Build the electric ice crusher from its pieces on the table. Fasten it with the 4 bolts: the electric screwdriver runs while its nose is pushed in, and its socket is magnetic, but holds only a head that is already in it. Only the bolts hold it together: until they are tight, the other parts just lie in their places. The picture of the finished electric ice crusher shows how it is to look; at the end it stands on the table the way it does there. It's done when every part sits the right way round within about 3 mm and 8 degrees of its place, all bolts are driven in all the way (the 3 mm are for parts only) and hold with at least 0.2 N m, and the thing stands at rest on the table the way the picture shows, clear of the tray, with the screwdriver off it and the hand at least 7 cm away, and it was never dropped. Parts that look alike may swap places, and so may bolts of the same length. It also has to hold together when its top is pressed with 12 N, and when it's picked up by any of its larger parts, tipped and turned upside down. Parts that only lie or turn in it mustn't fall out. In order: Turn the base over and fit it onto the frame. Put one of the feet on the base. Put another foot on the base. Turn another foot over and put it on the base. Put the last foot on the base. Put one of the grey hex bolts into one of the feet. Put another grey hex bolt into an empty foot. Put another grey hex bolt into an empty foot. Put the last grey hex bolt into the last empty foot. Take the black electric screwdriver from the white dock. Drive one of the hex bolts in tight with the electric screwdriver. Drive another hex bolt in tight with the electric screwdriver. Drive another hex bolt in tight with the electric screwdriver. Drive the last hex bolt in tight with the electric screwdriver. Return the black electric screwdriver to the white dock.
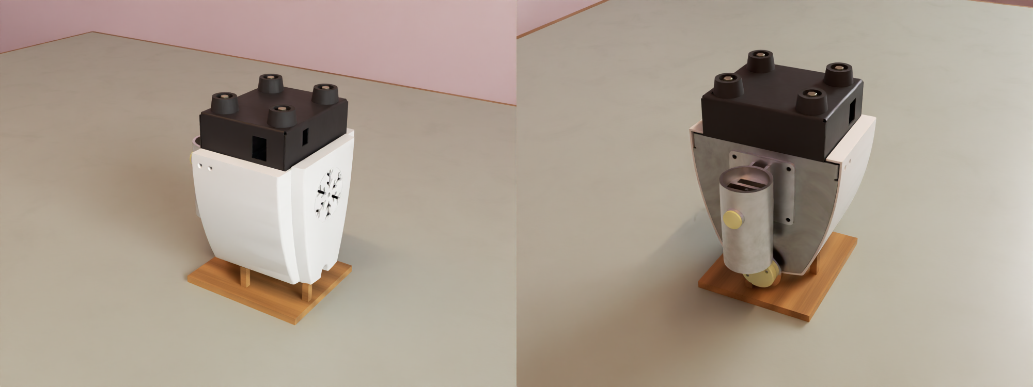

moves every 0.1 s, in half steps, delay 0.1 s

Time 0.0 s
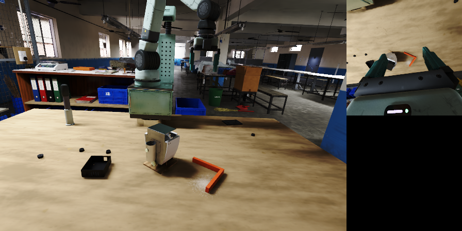C519 R534516449500600500600500500094e480422499

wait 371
R500498497500502500500
R496494492500504500500
R492490484503510500500
R486488478506516499500
R481492469506524499500
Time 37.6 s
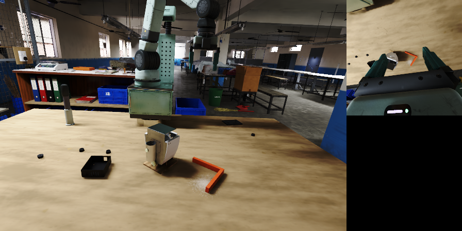C519 R532515446500600502600500493094e480422498

R477496464508530499500
R477502461508536499500
R475508462510538497500
R474510464508536496500
R474512464508536496500
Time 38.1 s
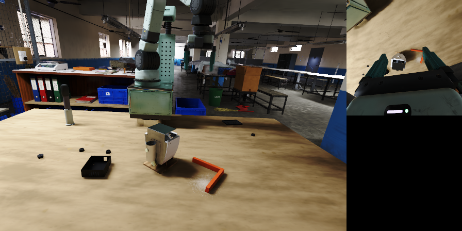C519 R526515437504600509593500463094e481424493

R475512467508538496500
R475512467508538496500
R475514467508538496500
R473516466509538494500
R473516468507538493500
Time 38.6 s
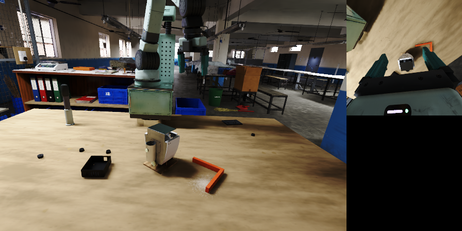C519 R519519428512598514575500434094e480426486

R474516471506536492500
R473514473506538492500
R471514472506538492500
R469516471505538494500
R468518469503538492500
